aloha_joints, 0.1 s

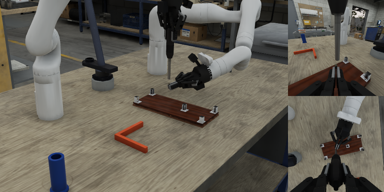R joints 28 24 -34 83 13 76 15, 345 22 292, 0 1 -100, 98 -21 0, 28. L joints -31 86 -59 102 -5 48 118, 358 41 88, -48 -84 -26, -87 50 0, 2. Camera 1074 -1027 571, -58 72 -38, 77 63 1
[-0.546, 1.496, -1.038, 1.779, -0.087, 0.842, 2.060, 0.03, 0.492, 0.419, -0.593, 1.457, 0.234, 1.332, 0.258, 0.33]

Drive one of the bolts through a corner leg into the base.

[-0.546, 1.495, -1.038, 1.779, -0.088, 0.842, 2.060, 0.03, 0.488, 0.419, -0.593, 1.466, 0.234, 1.321, 0.259, 0.00]
